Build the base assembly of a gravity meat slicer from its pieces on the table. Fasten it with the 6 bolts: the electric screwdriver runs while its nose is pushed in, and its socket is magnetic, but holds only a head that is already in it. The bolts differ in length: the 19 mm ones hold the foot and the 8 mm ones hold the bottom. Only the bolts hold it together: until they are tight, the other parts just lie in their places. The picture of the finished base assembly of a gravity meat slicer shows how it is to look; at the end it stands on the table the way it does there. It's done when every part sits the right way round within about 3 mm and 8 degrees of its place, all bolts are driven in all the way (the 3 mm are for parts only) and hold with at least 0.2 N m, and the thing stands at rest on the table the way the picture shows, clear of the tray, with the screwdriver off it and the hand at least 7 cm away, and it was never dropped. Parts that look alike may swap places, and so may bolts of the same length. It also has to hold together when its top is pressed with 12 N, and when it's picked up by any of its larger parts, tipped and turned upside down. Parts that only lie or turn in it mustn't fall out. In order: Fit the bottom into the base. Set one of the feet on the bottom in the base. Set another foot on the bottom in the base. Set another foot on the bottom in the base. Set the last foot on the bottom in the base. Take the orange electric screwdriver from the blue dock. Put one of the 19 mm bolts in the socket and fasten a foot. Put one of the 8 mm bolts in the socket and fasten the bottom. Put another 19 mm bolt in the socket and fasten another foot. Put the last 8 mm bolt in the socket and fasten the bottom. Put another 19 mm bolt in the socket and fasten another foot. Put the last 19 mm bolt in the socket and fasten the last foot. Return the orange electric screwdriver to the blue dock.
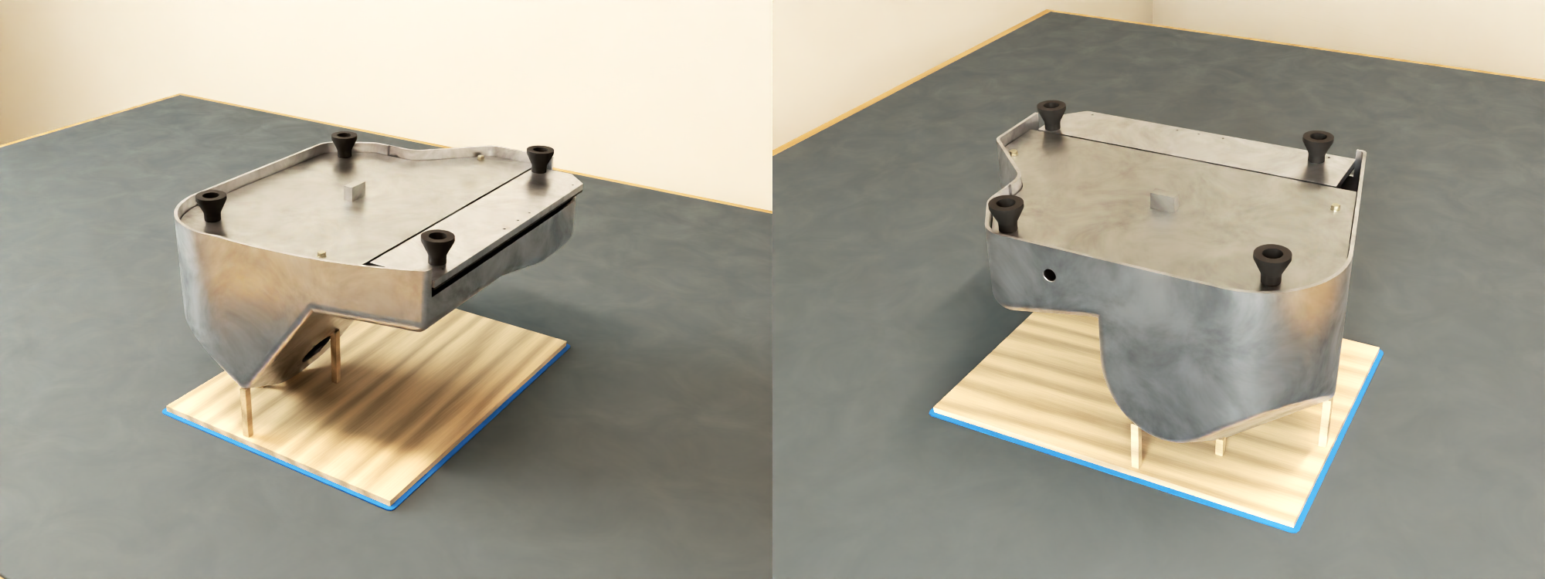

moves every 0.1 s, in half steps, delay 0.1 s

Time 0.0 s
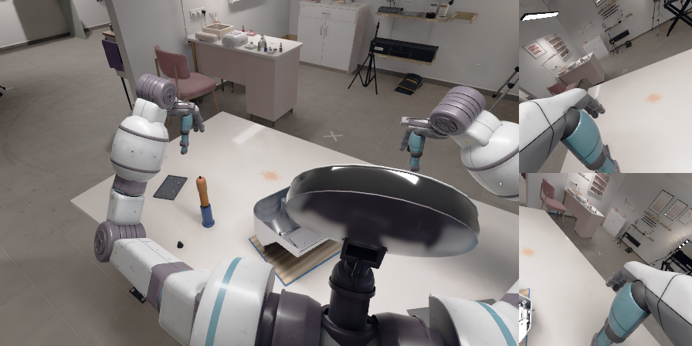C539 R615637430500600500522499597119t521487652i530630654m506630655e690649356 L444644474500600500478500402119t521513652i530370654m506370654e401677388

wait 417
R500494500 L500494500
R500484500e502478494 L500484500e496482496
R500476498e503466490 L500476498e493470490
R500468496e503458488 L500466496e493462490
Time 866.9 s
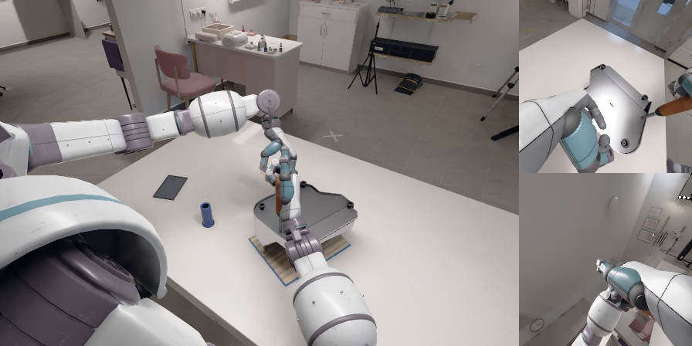C539 R501627408417471548556461573000t584617598i532553589m507555586e549644255 L513663441458567439413451506003t524459633i527425635m509446593e405622445

hold
hold
hold
hold
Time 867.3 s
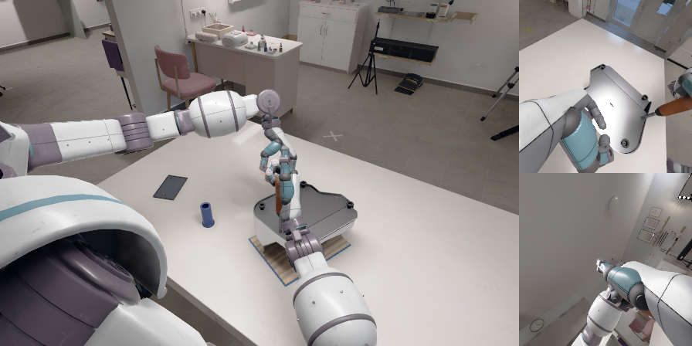C539 R501627408417471548556461573000t584617598i532553589m507555586e549644255 L513663441458567439413451506003t524459633i527425635m509446593e405622445

hold
hold
hold
R502504500
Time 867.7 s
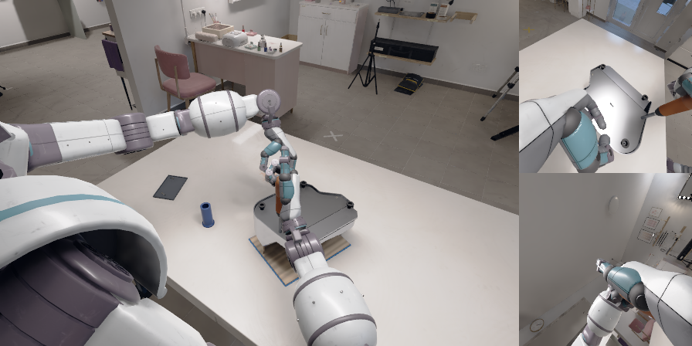C539 R501627408417471548556461573000t584617598i532553589m507555586e549644255 L513663441458567439413451506003t524459633i527425635m509446593e405622445

R502500500
R502494500
R500488500
R500482500
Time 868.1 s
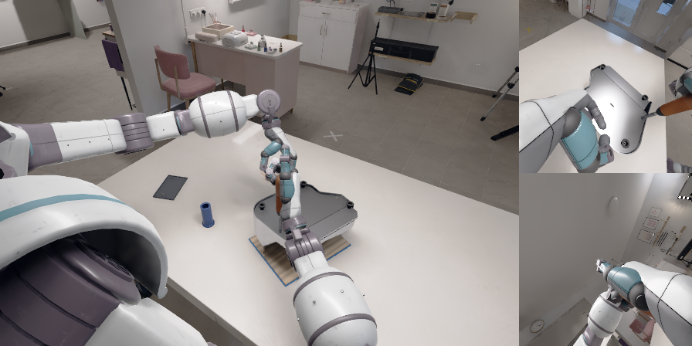C539 R501626408417470548556461573000t584617598i532553589m507555586e549643255 L513663441458567439413451506003t524459633i527425635m509446593e405622445

R500472500
R498464500
R500464500
R500470500
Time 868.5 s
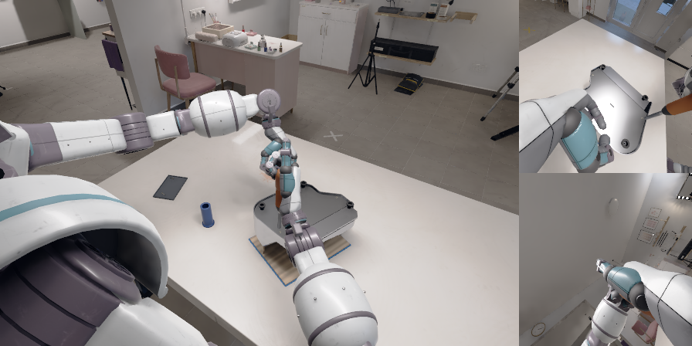C539 R501619408418469548557462573000t584617598i532553589m507555586e549643255 L513663441458567440413451506003t524459633i527425635m509446593e405621445

R500480500
hold
hold
hold
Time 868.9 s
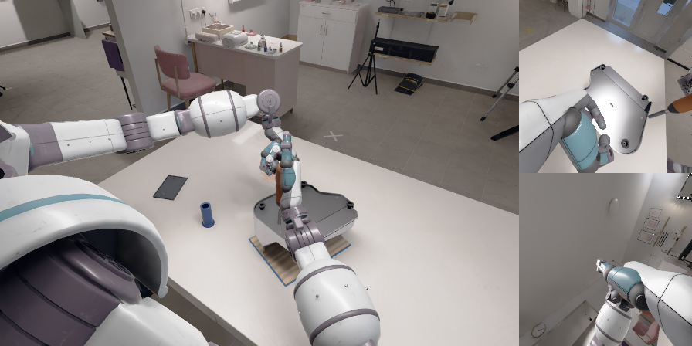C539 R502616408418468548557462573000t584617598i532553589m507555586e550642254 L513663441458567439413451506003t524459633i527425635m509446593e405621445

hold
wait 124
Li500499500
L494502502500502498500t500501500
L486506505500506496500
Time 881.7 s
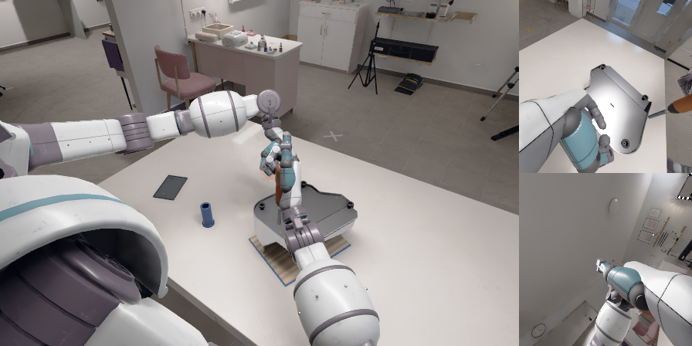C539 R502616408418468548557462573000t584617598i532553589m507555586e550642254 L513663441458567440413451506003t524459633i527425635m509446593e405622445

L475510510500510494500
L463514514500516492500
L449520521499522488500
L437524526497526484500e456508507
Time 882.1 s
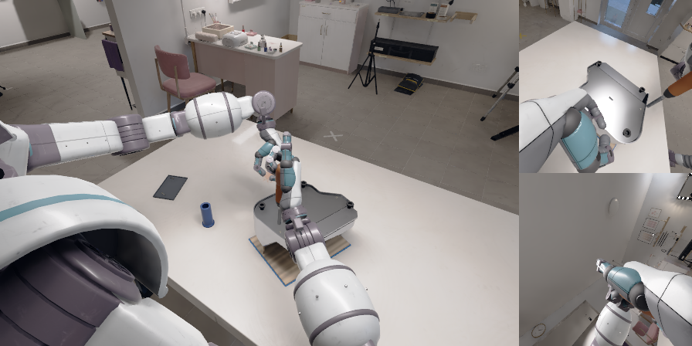C539 R502616408418468548557462573000t584617598i532553589m507555586e550642254 L507666444456570444412456514004t524460633i527424635m509446593e401623446

L428528531497530482500
L420530535499534480500
L414536533499536480500
L412538535497538480500
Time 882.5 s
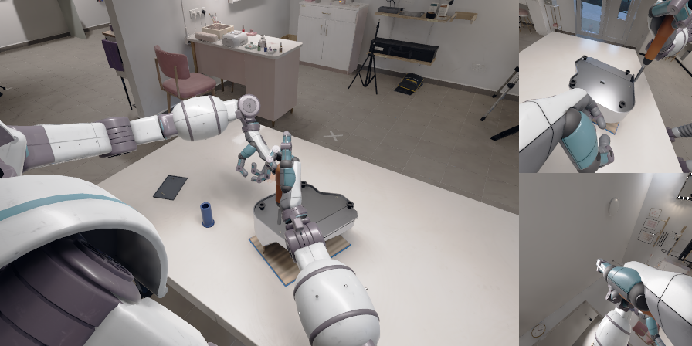C539 R502616408418468548557462573000t584617598i532553589m507555586e550642254 L493672450454575452411467533004t524460633i527424635m509446593e391625447

L412534535497538480500
L414534535499538480500e450504503
L414536535499538480500
L412536535497540478500
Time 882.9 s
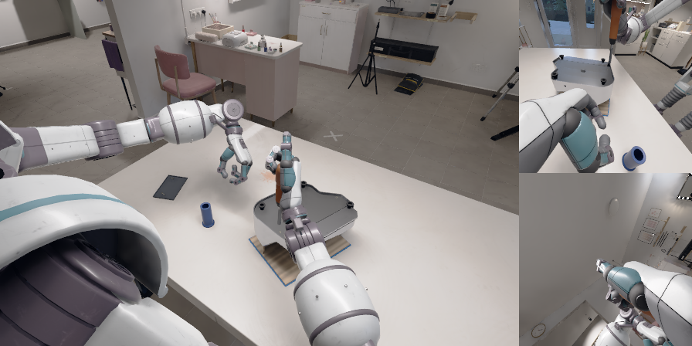C539 R502616408418468548557462573000t584617598i532553589m507555586e550642254 L471681459456583466422483560004t524460633i527424635m509446593e379628447

L412536535497540478500
L412534537499540478500
L412536537499540480500e456494501
L412534537499540480500
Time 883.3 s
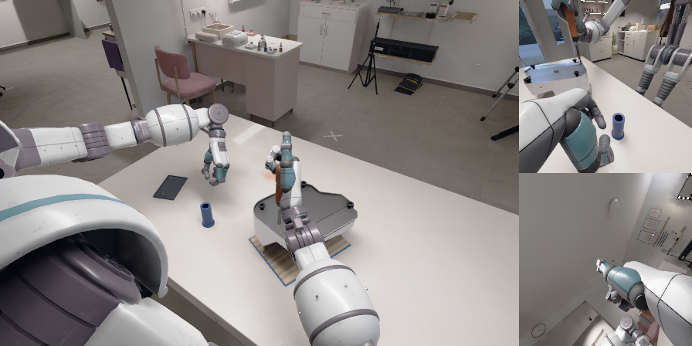C539 R502616408418468548557462573000t584617598i532553589m507555586e550642254 L452689467463590477441496581004t524460633i527424635m509446593e368629447

L412534537499540480500
L410536538499538480500
L410536538499538480500e454478507
L412534537499538480500e454468509
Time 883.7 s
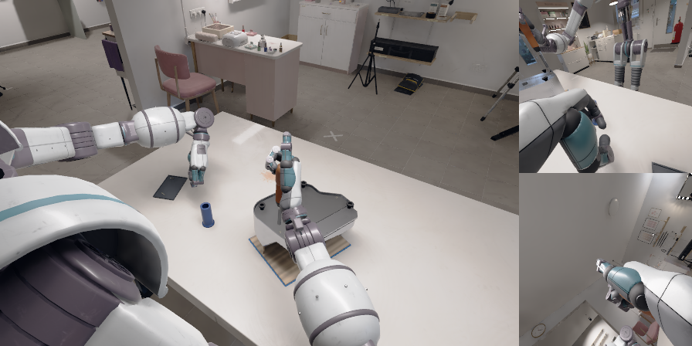C539 R502616408418468548557462573000t584617598i532553589m507555586e550642254 L434697475472595486467505594004t524460633i527424635m509446593e358629446

L410534538499536480500
L410538536499536480500
L418540533499534482500
L430538530499530484500
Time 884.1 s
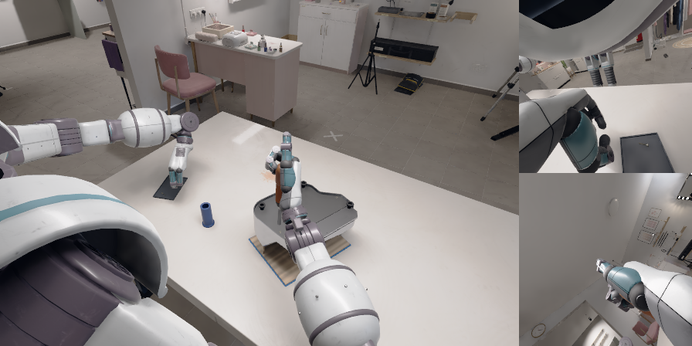C539 R502616408418468548557462573000t584617598i532553589m507555586e549642254 L415705483485598490494509599004t524460633i527424635m509446593e348624447

L441540524499524488500
L453538519501518490500
R500498500 L469534514502514494500e494498500
L480528507502508496500
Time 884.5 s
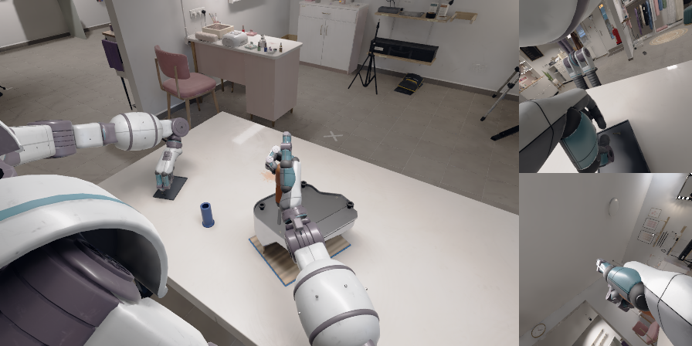C539 R502616408418468548557462573000t584617598i532553589m507555586e550642254 L403714489493599492512509599004t524460633i527424635m509446593e344625445

L492522504502504498500
L496514500500502500500
L500508500
hold
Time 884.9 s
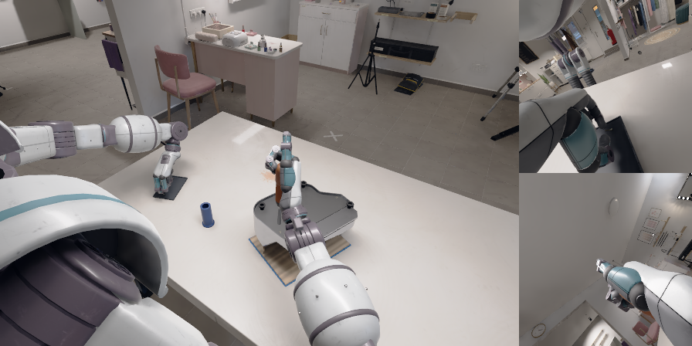C539 R502616408418468548557462573000t584617598i532553589m507555586e550642254 L401718489494599492515509598004t524460633i527424635m509446593e344625445

hold
hold
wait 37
L498502494
L495504488
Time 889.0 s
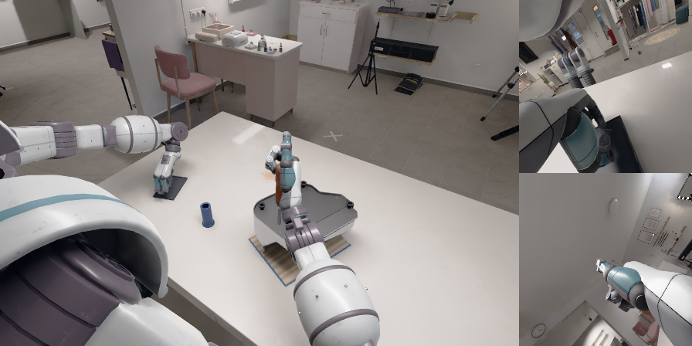C539 R502616408418468548557462573000t584617598i532553589m507555586e550642254 L401718489494599492515509598004t524460633i527424635m509446593e345626445

L493510482
L493512480
L493516484
L498514492
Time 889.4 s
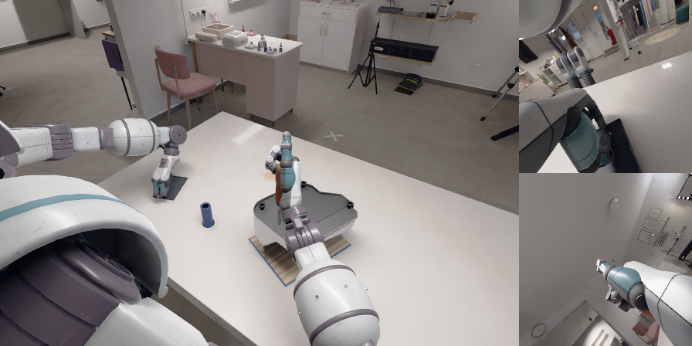C539 R502616408418468548557462573000t584617598i532553589m507555586e550642254 L400721485494599492515509598004t524460633i527424635m509446593e342627444

L500512498
L500508500
hold
Li499499501
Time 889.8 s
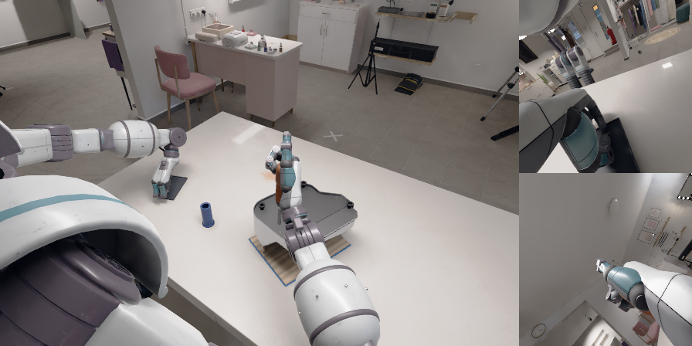C539 R502616408418468548557462573000t584617598i532553589m507555586e550642255 L400722485494599492515509598004t524460633i527425634m509446593e342627444

hold
Li499498502
hold
hold
Li499498502
hold
Li499497502
L500506500
hold
hold
Li499497503
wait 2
Li499496503
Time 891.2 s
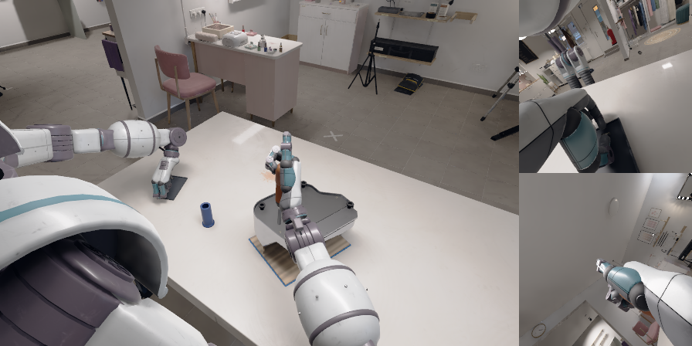C539 R502616408418468548557462573000t584617598i532553589m507555586e550642254 L400722485494599492515509598004t524460633i527424635m509446593e342627444

L500508500
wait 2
Lt500497500i500501501
Lt500495500i501504500
Li501505500
Lt500496500
Lt500497500i500504501
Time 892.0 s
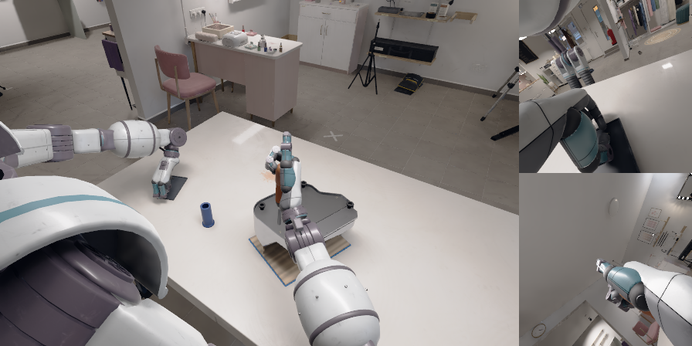C539 R502616408418468548557462573000t584617598i532553589m507555586e550642254 L400722485494599492515509598000t524456633i527428635m509446593e342628444

Li500504501
Lt500497501i500504501
Lt500497501i500503501
Lt500497500i500502500
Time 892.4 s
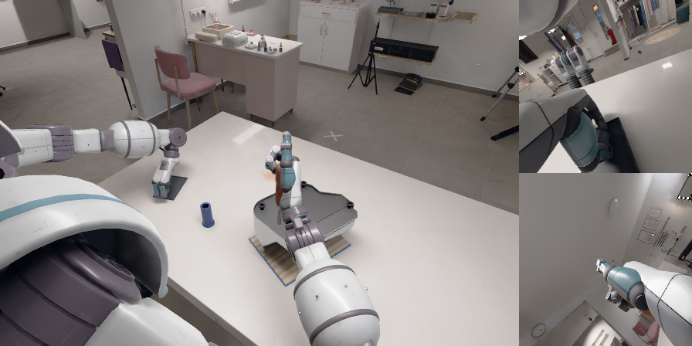C539 R502616408418468548557462573000t584617598i532553589m507555586e550642255 L400723485494599492515509598000t524453633i528432635m509446593e342628444

Lt500501500
Lt500498499i501503499m500500498
Li501504498m500500496
hold
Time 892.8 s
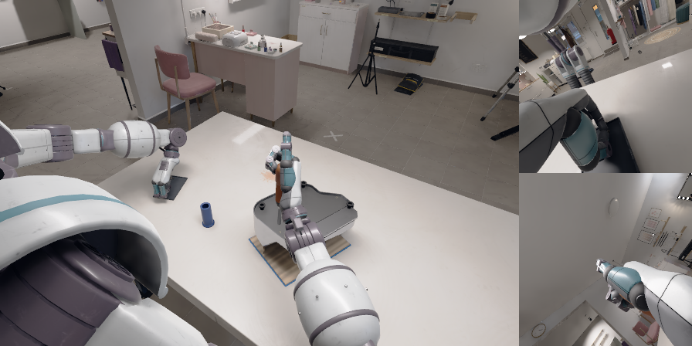C539 R502616408418468548557462573000t584617598i532553589m507555586e550642254 L400723485494599492515509598000t524451633i528434635m509446593e342628444

Lt500498499m500500496
Lm500500496
Lm500500496
Lm500500497
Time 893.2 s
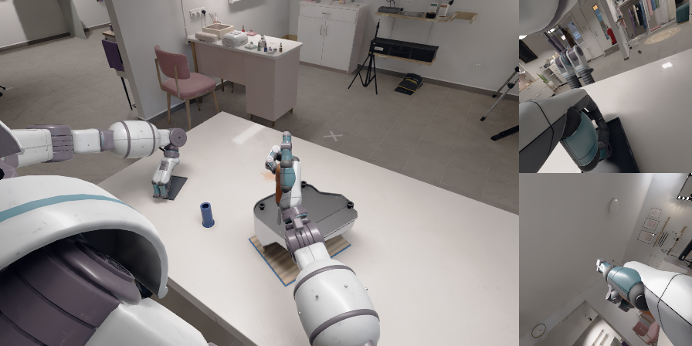C539 R502616408418468548557462573000t584617598i532553589m507555586e550642254 L400723485494599492515509598000t524451633i528435635m509446587e342628444

hold
hold
L498500500t501498499
L498498500
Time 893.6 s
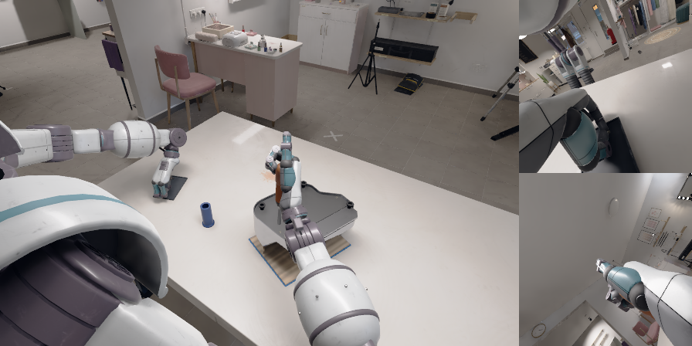C539 R502616408418468548557462573000t584617598i532553589m507555586e550642254 L400723485494599492515509598000t524451632i528435635m509446584e342628444

L500496500
L500490500
L500484500
L500480500i500502499
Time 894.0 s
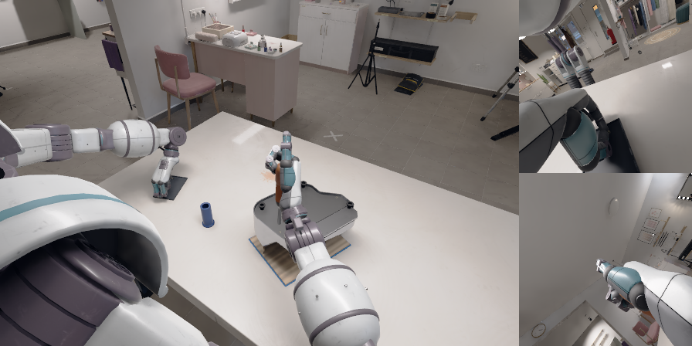C539 R502616408418468548557462573000t584617598i532553589m507555586e550642255 L400721485494599492515509598000t524451632i528435635m509446584e342627444

L500482498
L498486498
L500492500
L500496500
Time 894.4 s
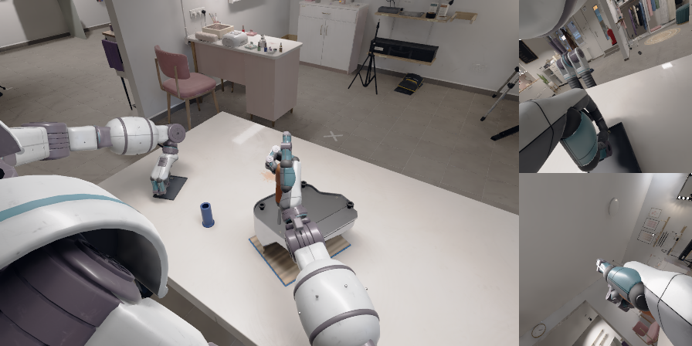C539 R502616408418468548557462573000t584617598i532553589m507555586e550642255 L400717485494599492515509598000t524451632i528435635m509446584e340626444

hold
hold
L500500500
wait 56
Lt502497499
hold
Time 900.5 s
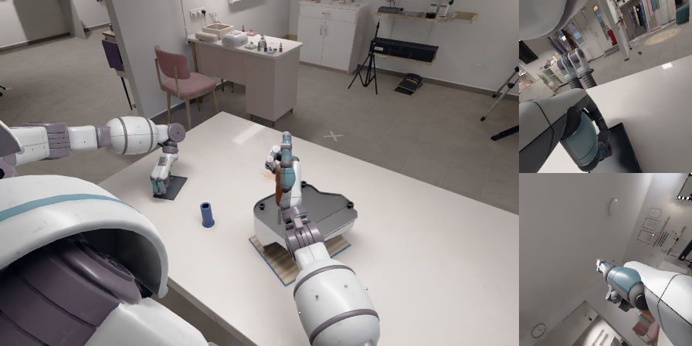C539 R502616408418468548557462573000t584617598i532553589m507555586e550642254 L400717485494599492515509598000t524451632i528435635m509446584e340626444

R498498500
R492494500 L502496500t501498499
R486488499502500498500 L504490498500498502500
R476478497508500498500 L510482495500492506500
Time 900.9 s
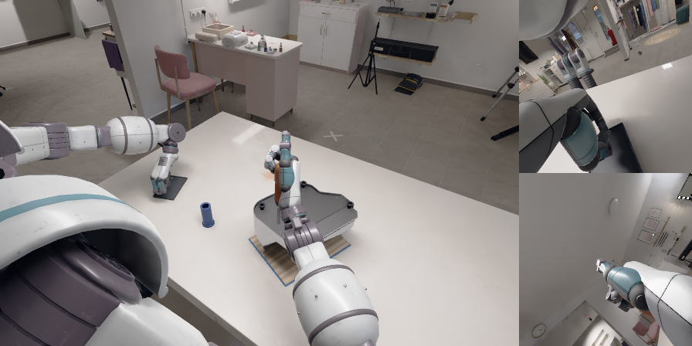C539 R500615408418468548557462573000t584617598i532553589m507555586e549643255 L400717485494599492515509598000t525451633i528435635m509446584e340626444

R466470498510500497500 L518478495498486508500
R454462497512500499500 L530470492497480512500
R444454495516500499500 L538464492497476516500
R436446496520500499500 L547460489495468522500
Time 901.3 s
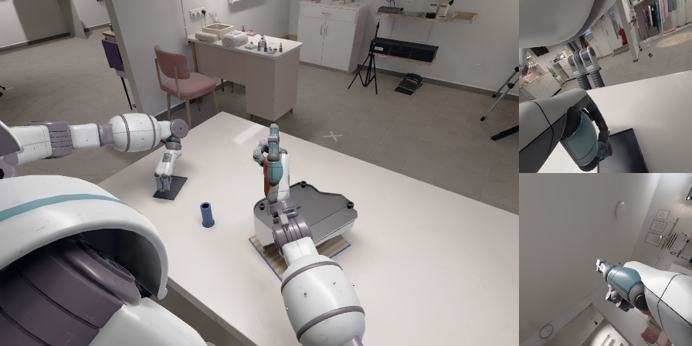C539 R492608407418464545557455569000t584617598i532553589m507555586e546647257 L405711484487599490502511599000t525451633i528435635m509446584e341625445

R428440496522500497500 L555456485496462526500e539494512
R426438497522500497500 L563454484496458526500
R426438495522500499500 L563452484494456526500
R426444495522502499500 L561454478492454527500
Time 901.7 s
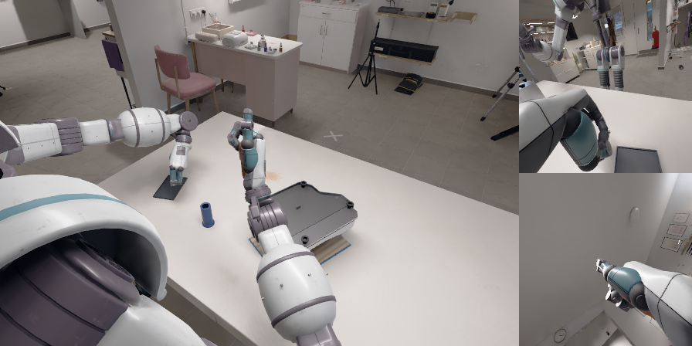C539 R477595406418458539557444560000t584617598i532553589m507555586e538657265 L416701480472594481472511595000t525451633i528435635m509446584e349624447

R424442497524502499500 L561454476492454525500
R422442497524500497500 L561452476491452523500
R420444495522500497500 L561454474491452521500
R426450495520500499500 L558454472491450519500e486496501
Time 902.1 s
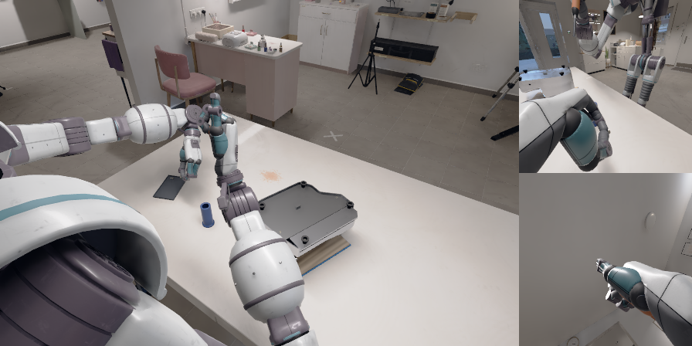C539 R460582405418453532557434549000t584617598i532553589m507555586e528667278 L430690474465586464439508579000t525451633i528435635m509446584e354625448

R434454496518500499500 L556454468491450517500
R446462495516500497500 L552450467491450515500
R458468495514500497500 L552450467491448513500
R472480498508500498500 L550452465489448513500
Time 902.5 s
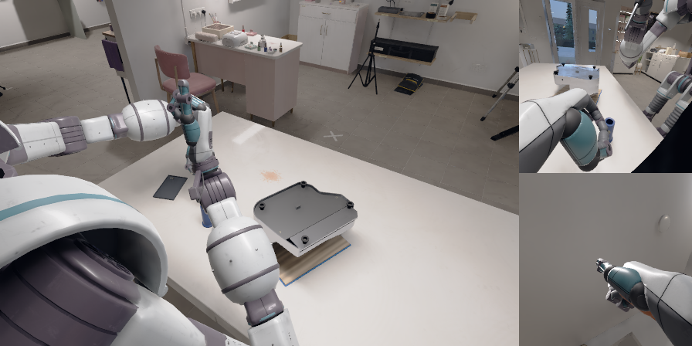C539 R448574404418449527557429541000t584617598i532553589m507555586e518673291 L441681468469580449417503555000t525451633i528435635m509446584e351624448

R480488499506500498500 L546452465487448511500
R490492499 L542450465485448511500e445492489
L538450468485448509500
L534452468484452507500
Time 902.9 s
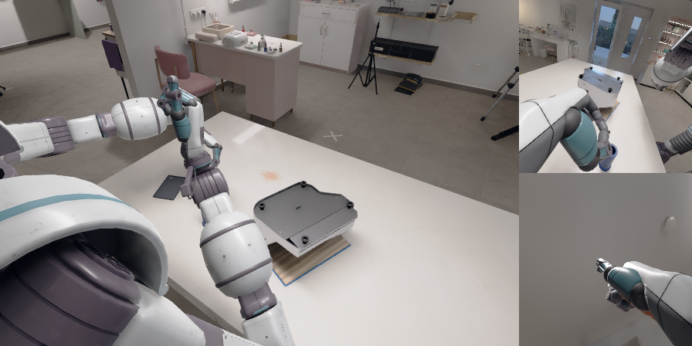C539 R443571404418449524557427537000t584617598i532553589m507555586e515674296 L453669459485570430401495516000t525451633i528435635m509446584e342623446

L528460470486458505500
L523468477488464503500
L517472481490472501500
L509480485492480500500
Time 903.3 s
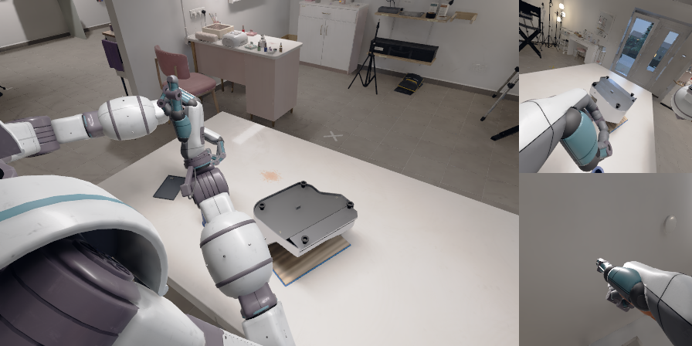C539 R443571403418449524557427537000t584617598i532553589m507555586e516674296 L460660453504563422401491488000t525451633i528435635m509446584e332622443

L505488492494486500500
L504496496498492500500
hold
L500500500
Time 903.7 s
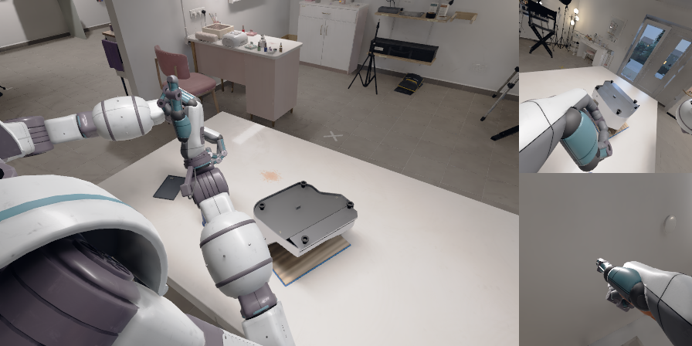C539 R443571404418449524557427537000t584617598i532553589m507555586e516674296 L462657451510561421403490480000t525451633i528435635m509446584e328621442

hold
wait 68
R500504502502498498500 L500498498500502500500
R500512506502496496500 L500494494498504502500
R499526514500494494500 L501486488498508506500e511488509
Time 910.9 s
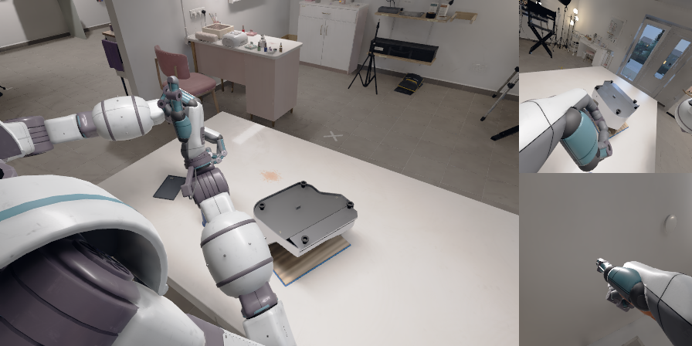C539 R443572404417449523556426537000t584617598i532553589m507555586e516674296 L461657451509561421402490481000t525451633i528435635m509446584e328621442

R499542522500490492500 L501478480497514508500
R498550526500488492500 L502470474495518508500
R498552528499488490500 L502470470495520510500
R497542522499490490500 L502466470495520512500
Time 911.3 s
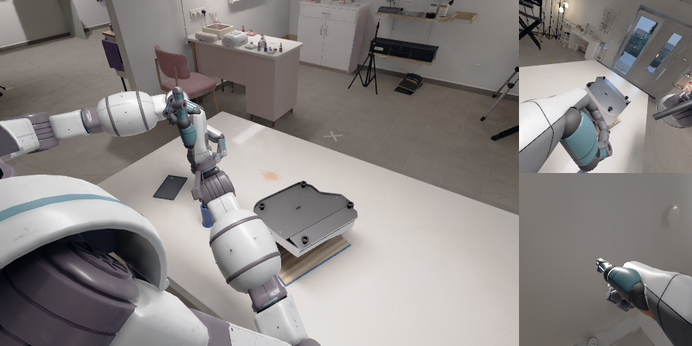C539 R443581408414452517550424542000t584617598i532553589m507555586e523669298 L461652446498558419402484491000t525451633i528435635m509446584e332619444

R499528514502492492500 L500464470495518510500
R498516508 L500468474496514506500
L499474480498508504500
L499482486
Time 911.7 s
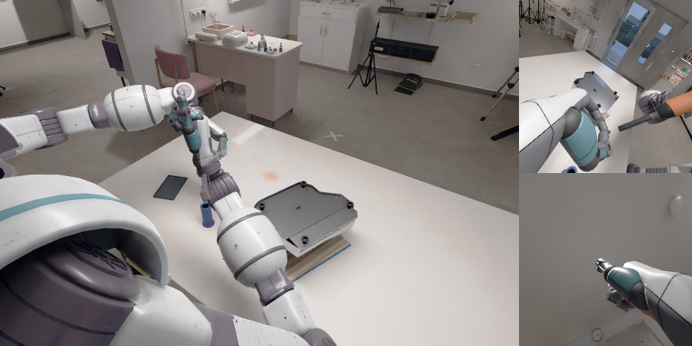C539 R443587411412455513546423544000t584617598i532553589m507555586e527666301 L461645440485555418403477503000t525451633i528435635m509446584e338617447

L499488490498502502500
L500492496
R500498500500500498500
hold
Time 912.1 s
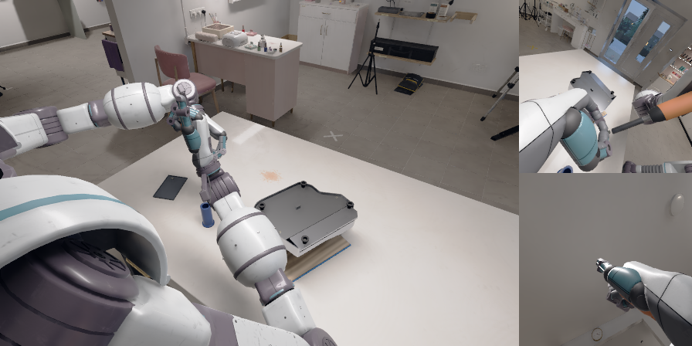C539 R442587411411455513546423544000t584617598i532553589m507555586e527665301 L461643439483555418403476504000t525451633i528435635m509446584e338616448

hold
hold
hold
hold
hold
hold
hold
hold
hold
hold
Lt500498499
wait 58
L500498498500500502500
L500498494500500504500
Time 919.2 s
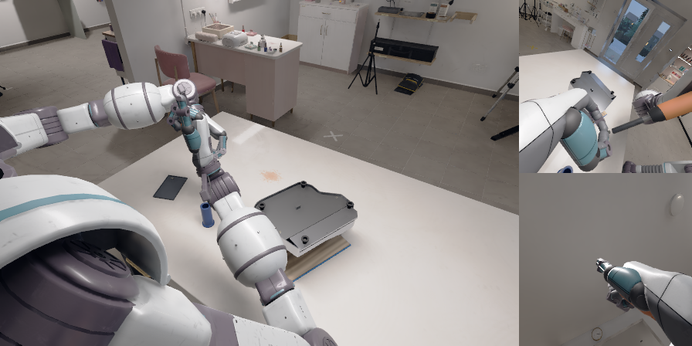C539 R442587411411456513546423544000t584617598i532553589m507555586e527665301 L461643439483554418403476504000t525451633i528435635m509446584e338616448

L500498494
L500496496
L500496498
L498498498
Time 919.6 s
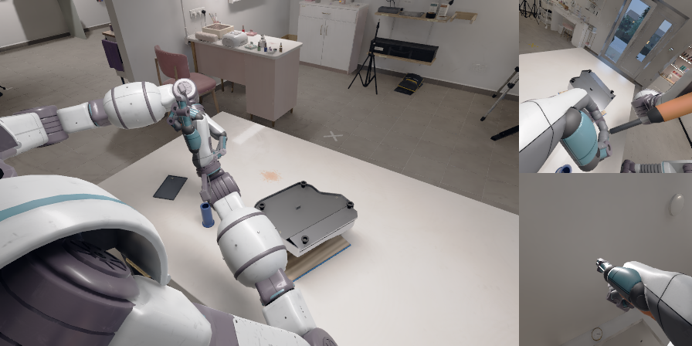C539 R442587411411456513546423544000t584617598i532553589m507555586e527665301 L461642438482554418403475505000t525451633i528435635m509446584e338616448

L500500498
hold
L500498500
L498498500
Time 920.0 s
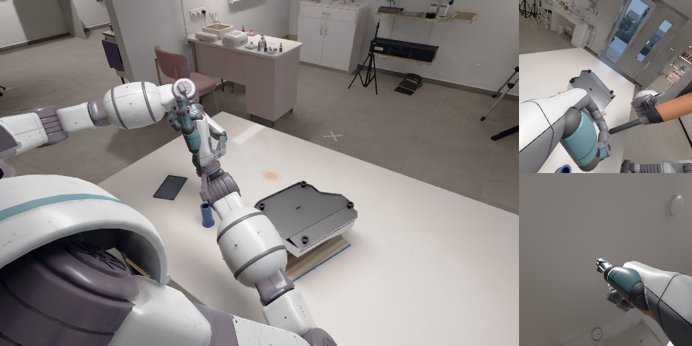C539 R442587411411456513546423544000t584617598i532553589m507555586e527665301 L461642437482554418403475504000t525451633i528435635m509446584e338616448

hold
L500500498
hold
L500498498
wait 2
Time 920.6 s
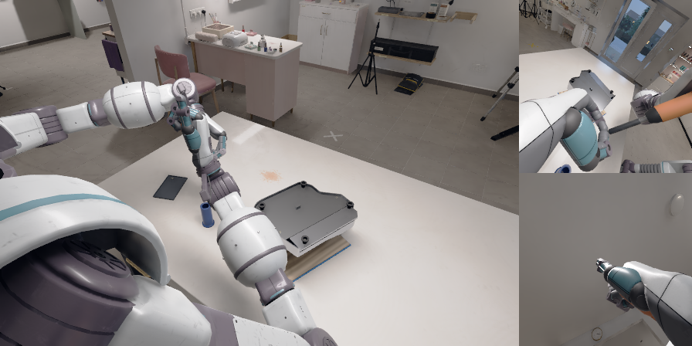C539 R442587411411456513546423544000t584617598i532553589m507555586e527665301 L460642437482554418403474504000t525451633i528435635m509446584e338616448

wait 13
Lm500499499
hold
Lm500499498
L500502502t500499500m500500499
L500506502i500501499
L500508504m500501501
L500510504m500501502e502496502
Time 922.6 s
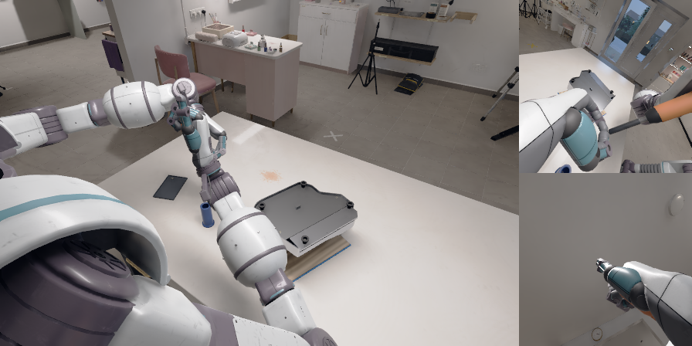C539 R442587411412455513546423544000t584617598i532553589m507555586e527665301 L460642437482554418403475505000t525451633i528435635m509445583e338616448

Ri500501495 L500508504m500500503
L500506504t500499500
L500506502i500501500m500500502
hold
